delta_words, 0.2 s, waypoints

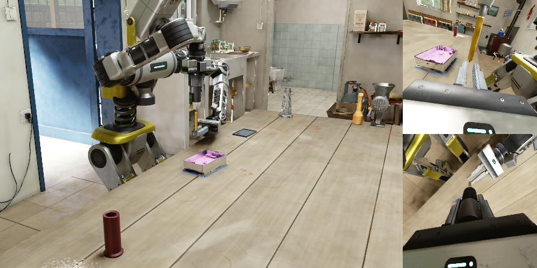R -17 281 1564, 0 100 1, 82 0 58, 36. L -15 466 1577, -46 6 -89, -89 1 46, 14. Base. Camera 553, 0 29 96, 100 -1 0

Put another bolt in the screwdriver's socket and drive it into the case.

R right 17 up 16 near 22 ccw 4 close 10 L right 0 tipaway 0
